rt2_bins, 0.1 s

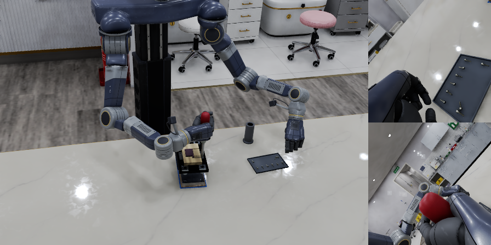R 399 60 243, -77 63 6, 64 77 8, 0, tips 35 62 104, 20 35 71, 5 36 68, -9 32 63, -22 31 60. L 506 385 57, 1 -1 -100, -83 56 -1, 0, tips 18 -36 106, 18 -58 108, 6 -43 74, -10 -40 66, -21 -39 60. Base. Camera 1620 -558 1149, -76 32 -57, 38 93 2

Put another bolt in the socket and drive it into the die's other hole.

0 128 128 128 128 128 128 255 128 128 128 128 128 128 128 128 128 128 128 128 128 128 128 128 125 127 128 127 155 255 128 128 128 128 128 128 128 128 128 128 128 128 128 128 128 128 128 128
